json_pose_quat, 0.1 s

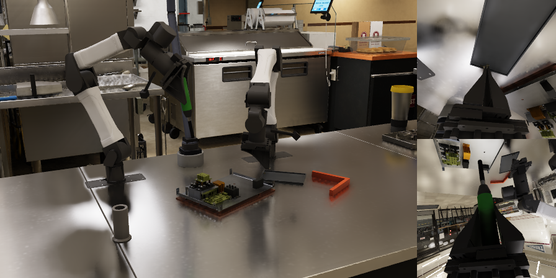R 228 -101 1051, 45 61 -66, -77 63 6, 30. L 244 191 795, -7 -3 -100, 83 -56 -4, 1. Camera 1538 -589 1307, -89 38 -26, 40 92 -2
{"right": {"position": [0.228, -0.101, 1.051], "rotation": [0.362, -0.381, 0.827, 0.200], "gripper": 0.030}, "left": {"position": [0.244, 0.191, 0.795], "rotation": [0.003, -0.881, -0.471, 0.040], "gripper": 0.001}}

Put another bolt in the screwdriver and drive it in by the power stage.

{"right": {"position": [0.228, -0.101, 1.050], "rotation": [0.361, -0.381, 0.828, 0.199], "gripper": 0.020}, "left": {"position": [0.233, 0.192, 0.792], "rotation": [0.018, -0.832, -0.548, 0.084], "gripper": 0.000}}
